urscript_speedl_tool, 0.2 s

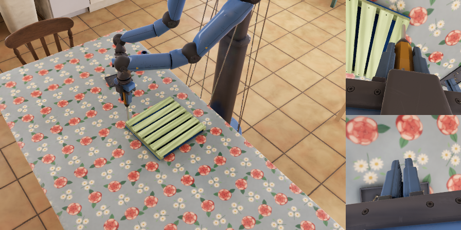R -263 1350 1513, 6 81 -59, -80 -32 -52, 9. L -199 1204 1203, 0 100 0, -78 0 63, 29. Base. Camera 1414, 2 74 68, 100 -2 0

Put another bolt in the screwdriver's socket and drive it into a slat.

speedl(in_tool([-0.122, -0.005, -0.060, 0.66, -0.62, -0.82]), a=5) # right
rq_move(230) # right
speedl(in_tool([0.017, -0.016, 0.027, 0.00, 0.00, 0.00]), a=5) # left
rq_move(254) # left
set_base([0.000, 0.000, 0.00])
